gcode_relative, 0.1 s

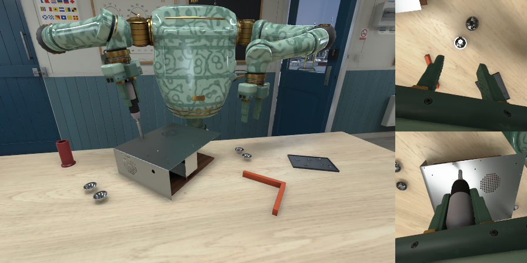R 359 -246 250, -10 14 -99, -81 56 16, 30. L 369 158 176, -4 -2 -100, -47 88 0, 54. Base. Camera 981 -118 364, -93 13 -35, 14 99 -1

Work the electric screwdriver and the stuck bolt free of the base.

T1 G91 G1 X0.9 Y0.6 Z0.1 A-0.2 B-0.1 C2.2 S0.2
